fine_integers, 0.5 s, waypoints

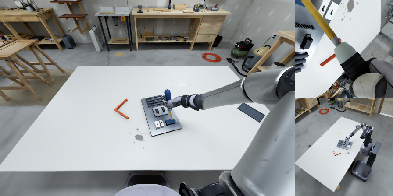R 512 -112 952, 88 32 -37, -44 84 -32, 0, tips 14 55 98, 17 61 105, 4 32 102, -10 44 100. Base. Head 0 50. Camera 128 -2 1407, 65 0 -76, 0 -100 0
51158,-11200,95222,-6642,18283,-25,0,1390,5511,9838,1742,6063,10472,408,3211,10175,-1033,4373,10027,0,0,0,-11,8655

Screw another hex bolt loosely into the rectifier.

57752,-10153,96699,-5249,16642,1086,0,1604,6807,9039,1729,5401,10313,515,2726,9867,-1027,4388,10049,-6,84,0,-4,8655
